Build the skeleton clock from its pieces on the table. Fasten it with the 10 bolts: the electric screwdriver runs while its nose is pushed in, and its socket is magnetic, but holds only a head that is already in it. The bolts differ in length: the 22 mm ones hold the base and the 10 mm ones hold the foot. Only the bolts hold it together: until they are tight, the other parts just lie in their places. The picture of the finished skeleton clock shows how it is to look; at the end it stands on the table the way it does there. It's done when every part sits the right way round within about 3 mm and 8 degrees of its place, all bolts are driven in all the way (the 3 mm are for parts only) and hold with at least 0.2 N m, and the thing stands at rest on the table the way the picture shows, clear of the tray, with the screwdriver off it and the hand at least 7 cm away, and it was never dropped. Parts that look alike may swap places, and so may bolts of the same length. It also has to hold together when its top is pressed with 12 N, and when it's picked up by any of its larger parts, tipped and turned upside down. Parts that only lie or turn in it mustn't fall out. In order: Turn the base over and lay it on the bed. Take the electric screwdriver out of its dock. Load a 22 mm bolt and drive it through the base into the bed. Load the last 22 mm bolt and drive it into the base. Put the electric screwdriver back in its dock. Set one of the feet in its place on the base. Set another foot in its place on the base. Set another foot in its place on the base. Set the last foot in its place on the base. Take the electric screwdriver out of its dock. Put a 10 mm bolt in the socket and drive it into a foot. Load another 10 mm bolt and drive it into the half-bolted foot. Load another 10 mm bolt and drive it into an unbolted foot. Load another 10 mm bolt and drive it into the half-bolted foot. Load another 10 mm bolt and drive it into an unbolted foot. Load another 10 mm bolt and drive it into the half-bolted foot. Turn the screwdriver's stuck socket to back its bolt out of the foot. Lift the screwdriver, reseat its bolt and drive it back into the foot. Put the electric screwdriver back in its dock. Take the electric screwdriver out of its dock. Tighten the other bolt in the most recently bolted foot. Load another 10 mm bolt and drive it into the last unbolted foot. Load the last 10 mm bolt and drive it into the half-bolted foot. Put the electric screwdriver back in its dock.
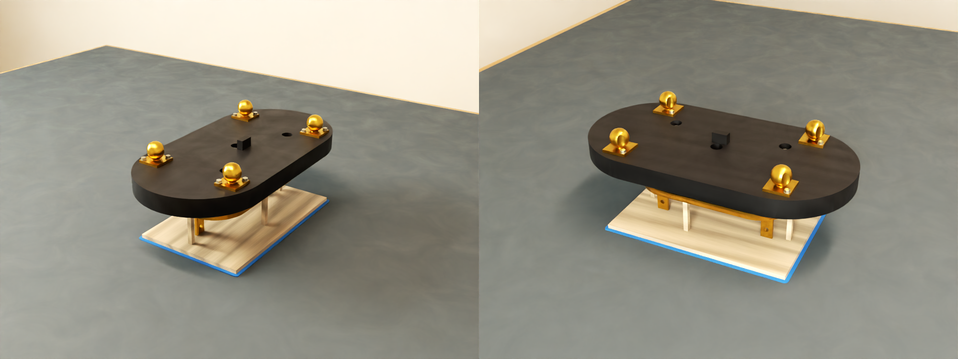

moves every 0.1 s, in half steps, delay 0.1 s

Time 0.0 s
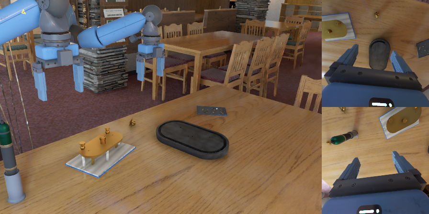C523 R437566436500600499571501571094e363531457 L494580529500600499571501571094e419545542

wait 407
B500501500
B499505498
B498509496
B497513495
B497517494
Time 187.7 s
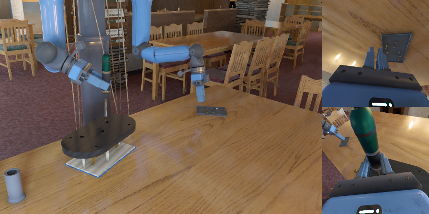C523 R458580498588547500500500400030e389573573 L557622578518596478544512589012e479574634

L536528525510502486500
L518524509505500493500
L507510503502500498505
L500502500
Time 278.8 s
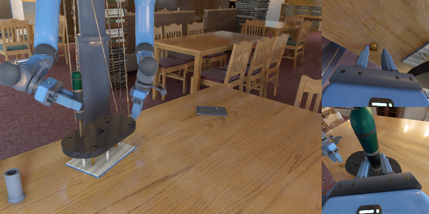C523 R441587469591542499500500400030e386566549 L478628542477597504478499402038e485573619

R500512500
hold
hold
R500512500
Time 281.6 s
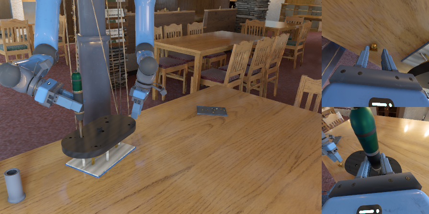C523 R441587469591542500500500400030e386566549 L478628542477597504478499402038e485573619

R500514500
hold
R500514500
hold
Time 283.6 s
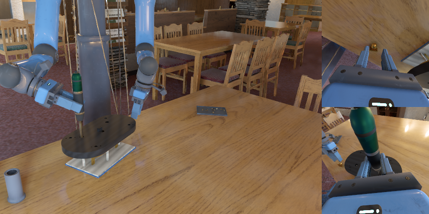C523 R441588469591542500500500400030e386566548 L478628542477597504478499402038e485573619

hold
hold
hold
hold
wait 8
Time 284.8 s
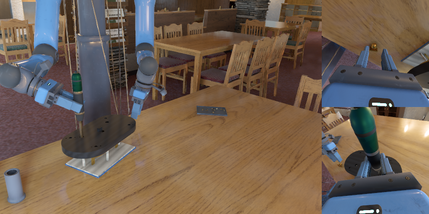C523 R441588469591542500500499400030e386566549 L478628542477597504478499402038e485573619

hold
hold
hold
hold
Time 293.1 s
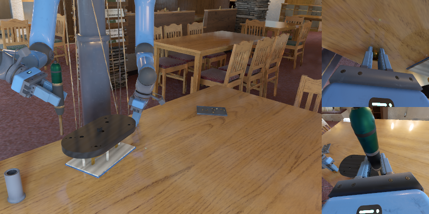C523 R428577453587545480476502403030e383564544 L477639544477597505477500403020e484573620

R435506417498538502500
R433510421498540500500
R436512423498538498500
R440520422496538499500
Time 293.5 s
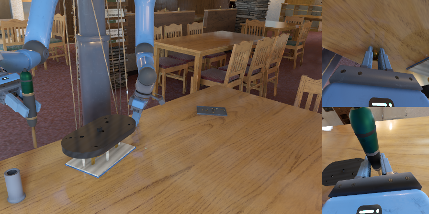C523 R414579435577546456450502414030e380561540 L477639544477597505477500403020e484573620

R446524427496536499500
R460520448496528499500
R475514467496520501500
R487506484
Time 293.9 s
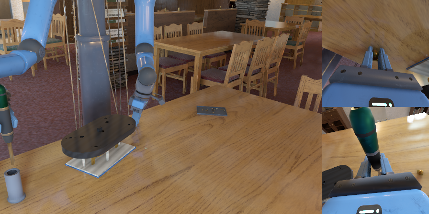C523 R404584421566543438431501427030e378559536 L477639544477597505477500403020e484573620

hold
hold
hold
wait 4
R500496502500502498500
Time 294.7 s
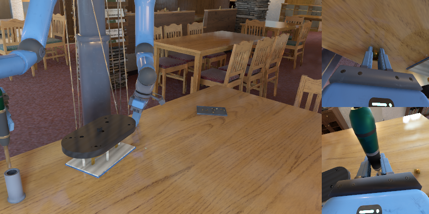C523 R403585420564543436430500429030e378559536 L477639544477597505477500403020e484573620

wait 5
R500498500
hold
hold
hold
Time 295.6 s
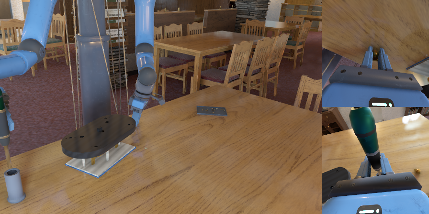C523 R403584420564543436429500430030e378559536 L477639544477597505478500403020e484573620

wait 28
R500504502 L500492500500498500500
R500520502 L498472498500496502500
R502536502 L497458492501492506500
R503546504 L495462483502482514500
R503550504 L494468477505470521500
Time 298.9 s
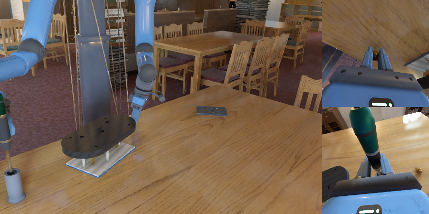C523 R403589420564543436429500430030e378559536 L477634543475597505481500402020e485573620

R500552502 L494468475508462527500
R500550502 L494466473512458528500
R500546502 L494468477516458528500
R500536502 L493470479520458527500
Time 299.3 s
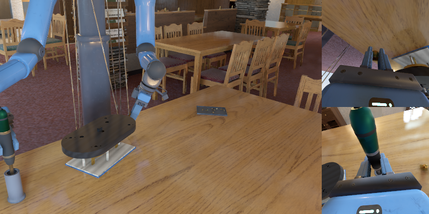C523 R403601420564543436429500429030e378558535 L476627537456590501507505400020e487573615

R498524502 L493470481524458527500
R498516500 L497470482526460526500
R498512500 L499472482528460524500
R498508500 L497472480530462524500
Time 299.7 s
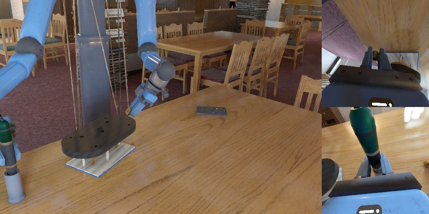C523 R403608420564543436429500430030e378556533 L475620533439579500535527410020e489571610

L495474483532464521500
L495476483532464521500
L497478482534462521500
L497478482534464521500
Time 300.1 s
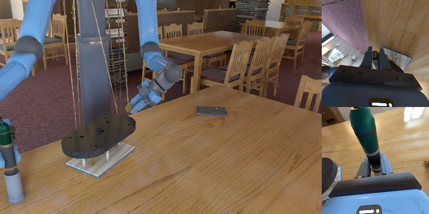C523 R403609420564543436429500430030e377556532 L474615528426568498551554432020e492570605

L498480484536464521500
L500482484536464521500
L499482482536466521500
L499482482536466521500
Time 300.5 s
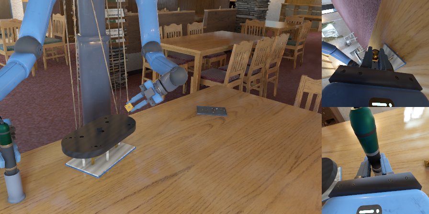C523 R403609420564543436429500430030e377556532 L474611524417556493554576465020e494569603

L499482482536466521500
L499484482536466523500
L497484480536466523500
L497486480538468523500
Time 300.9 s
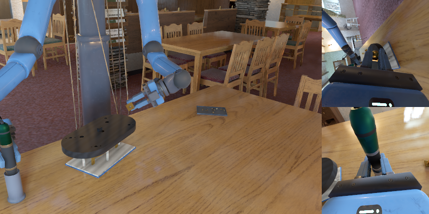C523 R403609420564543436429500430030e377556532 L473607520412544485545590502020e495568602

L499488480536468523500
L501490478536466525500
L501492480536466525500
L501492480534468525500
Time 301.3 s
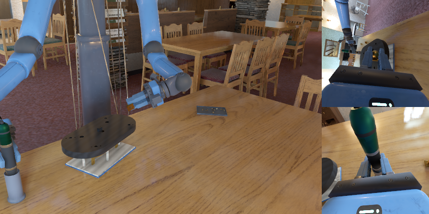C523 R403609420564543436429500429030e377556532 L473604515409534474523590536020e496569602

L503490479533468527500
L503490477533468529500
L501492478531466530500
L501494478531466530500
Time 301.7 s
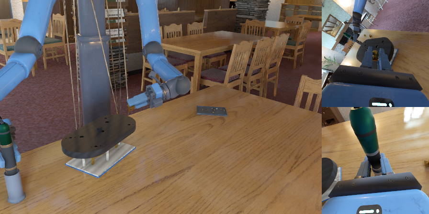C523 R403609420564543436429500430030e377556532 L474603510411523460493579561020e495570605

L500494476529468532500
L498494476528468534500
L500496476526466535500
L502496473524466535500
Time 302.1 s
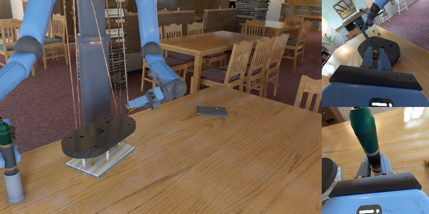C523 R403609420564543436429500430030e377556532 L474602505419513443459557571020e492571609

L502500473522468537500
L502502473520468537500
L504502475518466538500
L505504477516468536500
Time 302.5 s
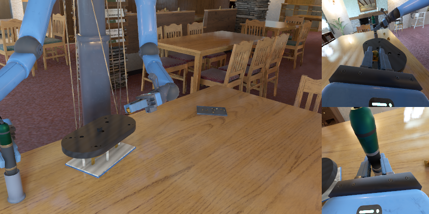C523 R403609420564543436429500430030e377556532 L474602498433504426430529565020e490572613

L505506479513472532500
L504510483510478525500
L500518488506486515500
L499520492503494508500
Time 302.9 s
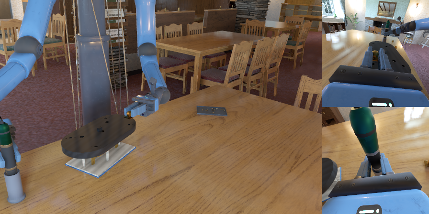C523 R403609420564543436429500430030e377556532 L476603494449498414414504550020e488573615

L499510496501498504500
hold
hold
hold
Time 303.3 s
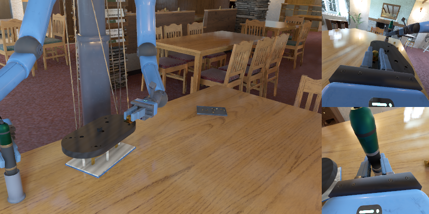C523 R403609420564543436429500430030e377556532 L475606492452497412412499548020e488572613

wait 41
R500500500500500500522 L498500502
L498504502499498496500
L498508502499498494500
L500508502499498496500
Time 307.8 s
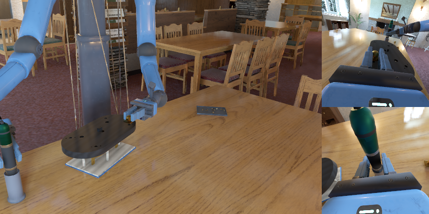C523 R403609420564543436429500430044e377556531 L475607493453498412412501547020e487572614

L502508500500498498500
L500508500500500498500
L500506500
L500504502
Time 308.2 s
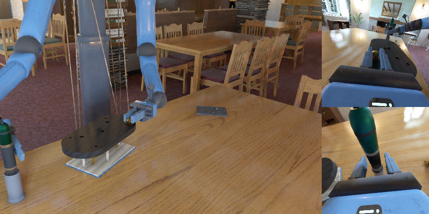C523 R403609420564543436429500430052e377556531 L475609493453498412412503547020e487572613

L502506500
L502506500
L502504500
hold
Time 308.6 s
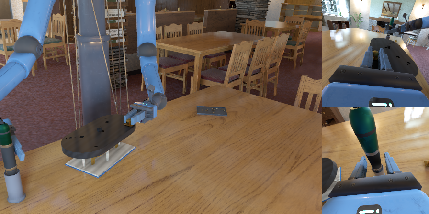C523 R403609420564543436429500430052e377556531 L475610493453498412412503547020e488572612

hold
hold
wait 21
R493496507 L500502500500500500514
R481494523
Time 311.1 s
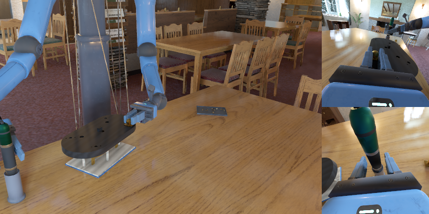C523 R403609420564543436429500429052e377556531 L475610493453498412412503547020e488572612

R469494537498498502500
R460494545497496505500
R460498541496492513503
R470504529494486525500 L500498500
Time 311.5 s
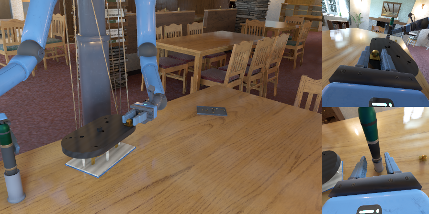C523 R396608428564544437430497428052e376561540 L475610493453498412412503547034e488572612

R483510519489480536500
R488514514486476543495
R488516514485472549493
R486516514484470553500
